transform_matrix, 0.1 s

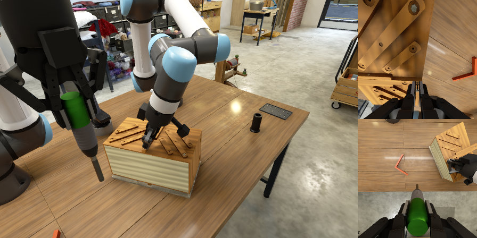R 555 -230 461, -1 1 -100, 0 100 1, 31. L 448 -38 211, -34 -19 -92, 50 -87 0, 6. Camera 854 -306 619, -58 58 -57, 72 70 -3
right matrix: -1.000 -0.001 -0.008 0.555 -0.001 1.000 0.011 -0.230 0.008 0.011 -1.000 0.461; gripper: 0.031
left matrix: 0.798 0.499 -0.338 0.448 0.460 -0.866 -0.195 -0.038 -0.390 0.000 -0.921 0.211; gripper: 0.006

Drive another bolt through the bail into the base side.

right matrix: -1.000 -0.001 -0.010 0.555 -0.001 1.000 0.014 -0.230 0.010 0.014 -1.000 0.461; gripper: 0.021
left matrix: 0.798 0.499 -0.338 0.448 0.460 -0.866 -0.194 -0.038 -0.389 0.000 -0.921 0.209; gripper: 0.004
